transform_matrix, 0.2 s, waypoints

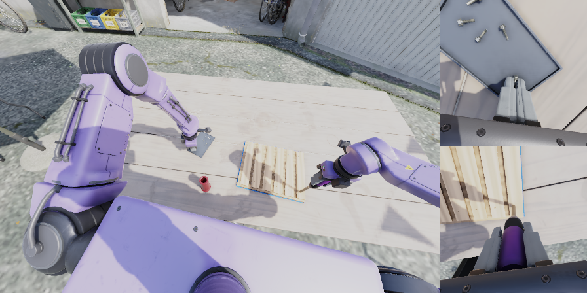R 355 -305 935, 0 0 -100, 7 -100 0, 30. L 466 246 776, -2 5 -100, -94 -34 0, 4. Base. Camera 115 15 1466, 49 11 -86, 22 -97 0
right matrix: 0.997 0.071 -0.002 0.355 0.071 -0.997 0.002 -0.305 -0.002 -0.003 -1.000 0.935; gripper: 0.030
left matrix: 0.345 -0.939 -0.016 0.466 -0.937 -0.345 0.049 0.246 -0.051 -0.002 -0.999 0.776; gripper: 0.004
base: 0.000 0.000 0.000

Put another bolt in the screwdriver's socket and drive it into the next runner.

right matrix: 0.998 0.070 -0.001 0.355 0.070 -0.998 -0.002 -0.305 -0.001 0.002 -1.000 0.936; gripper: 0.021
left matrix: 0.345 -0.938 -0.018 0.465 -0.937 -0.345 0.053 0.246 -0.056 -0.001 -0.998 0.774; gripper: 0.007
